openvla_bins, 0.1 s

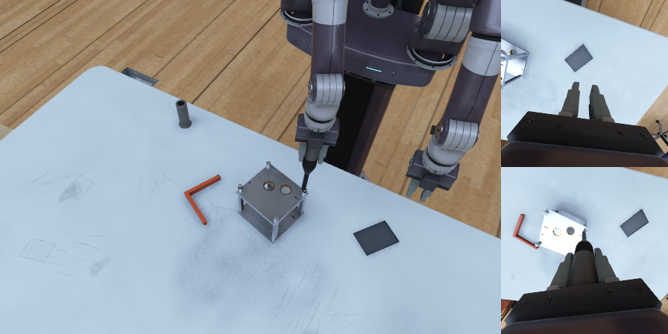R 153 -28 988, -2 61 80, 99 13 -8, 38. L 406 62 952, 0 58 81, 90 35 -25, 22. Base. Camera 1863, 0 -58 -81

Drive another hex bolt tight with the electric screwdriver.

128 128 128 128 128 128 0 128 128 128 128 128 128 59 128 128 128
